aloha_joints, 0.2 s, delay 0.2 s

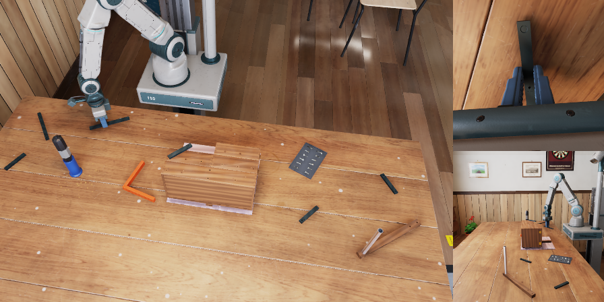R joints 29 27 -13 135 18 19 3, 327 -227 785, 0 -1 -100, -87 -50 0, 13. Torso joints 455. Base. Camera 1256 423 1937, -60 -9 -80, -15 99 0
[0.504, 0.470, -0.225, 2.361, 0.312, 0.327, 0.052, 0.12, 0.455, 0.000, 0.000, 0.000]

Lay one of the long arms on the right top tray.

[0.316, 0.333, -0.296, 2.249, 0.169, 0.580, 0.150, 0.00, 0.455, 0.000, 0.000, 0.000]
